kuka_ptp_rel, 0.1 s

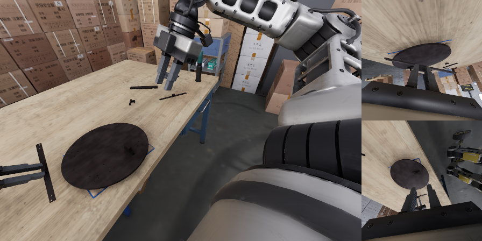R joints 140 76 -116 112 -60 87 127, 383 -289 294, 17 35 -92, -98 3 -17, 27. L joints 102 35 -127 84 -17 33 71, 529 64 104, 13 -75 -65, 92 -15 36, 17. Torso joints 339. Base. Head -46 40. Camera 99 -61 462, 53 -55 -64, -72 -70 0

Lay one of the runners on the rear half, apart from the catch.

L: PTP_REL {A1 -0.76, A2 -2.94, A3 -0.11, A4 -2.26, A5 1.76, A6 0.27, A7 3.42}
L: GRIP(9.1)
